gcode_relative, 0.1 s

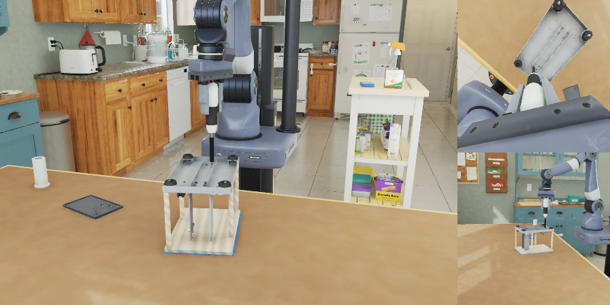R 439 39 297, -1 -1 -100, 91 -41 0, 35. Base. Camera 1422 394 484, -92 -29 -28, -30 95 0

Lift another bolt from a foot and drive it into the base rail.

G91 G1 X0.0 Y0.3 Z-0.8 A0.0 B0.0 C0.0 S1.2
